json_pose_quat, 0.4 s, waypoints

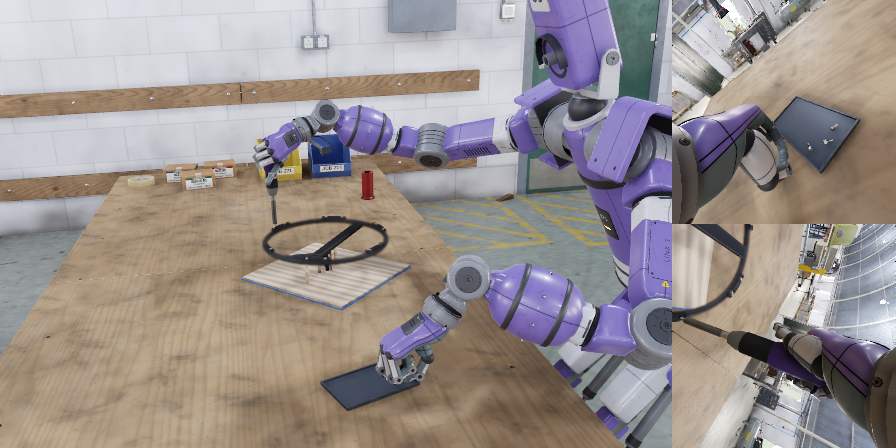R 766 -407 269, 86 -32 -40, 33 94 -6, 0, tips 66 95 79, 21 38 84, 5 30 69, -11 25 53. L 544 269 25, 1 1 -100, -100 0 -1, 0, tips 18 -41 106, 20 -50 107, 7 -45 63, -10 -43 56. Base. Camera 775 1213 646, -13 -94 -32, -99 15 -4
{"right": {"position": [0.766, -0.407, 0.269], "rotation": [0.536, 0.122, 0.827, -0.117], "gripper": 0.000, "thumb": [0.066, 0.095, 0.079], "index": [0.021, 0.038, 0.084], "middle": [0.005, 0.030, 0.069], "ring": [-0.011, 0.025, 0.053]}, "left": {"position": [0.544, 0.269, 0.025], "rotation": [0.005, -0.706, 0.708, 0.001], "gripper": 0.000, "thumb": [0.018, -0.041, 0.106], "index": [0.020, -0.050, 0.107], "middle": [0.007, -0.045, 0.063], "ring": [-0.010, -0.043, 0.056]}, "base": [0.000, 0.000, 0.000]}

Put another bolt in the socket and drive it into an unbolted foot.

{"right": {"position": [0.765, -0.407, 0.267], "rotation": [0.534, 0.122, 0.828, -0.117], "thumb": [0.064, 0.096, 0.080], "index": [0.021, 0.038, 0.078], "middle": [0.006, 0.033, 0.062], "ring": [-0.011, 0.029, 0.051]}, "left": {"thumb": [0.019, -0.053, 0.099], "index": [0.021, -0.039, 0.100], "ring": [-0.010, -0.042, 0.056]}}
